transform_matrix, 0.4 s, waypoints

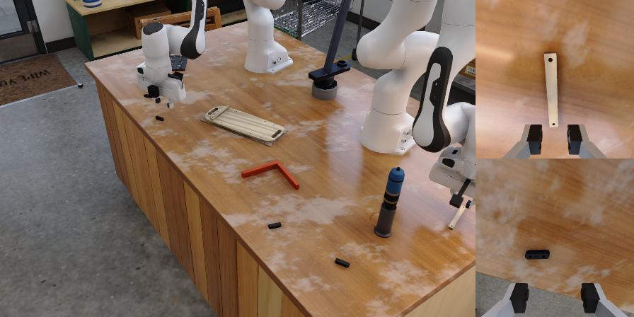R 615 -189 80, -1 0 -100, -37 93 1, 50. L 164 736 59, -1 0 -100, 27 -96 0, 23. Camera 1173 1180 917, -43 -67 -60, -84 55 -2
right matrix: -0.928 -0.373 -0.011 0.615 -0.373 0.928 0.002 -0.189 0.010 0.006 -1.000 0.080; gripper: 0.050
left matrix: 0.963 0.268 -0.005 0.164 0.268 -0.964 -0.001 0.736 -0.006 0.000 -1.000 0.059; gripper: 0.023

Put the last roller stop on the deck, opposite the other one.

right matrix: -0.929 -0.371 -0.005 0.632 -0.371 0.929 0.002 -0.208 0.004 0.004 -1.000 0.060
left matrix: 0.963 0.268 -0.005 0.164 0.268 -0.963 -0.001 0.736 -0.005 0.000 -1.000 0.059
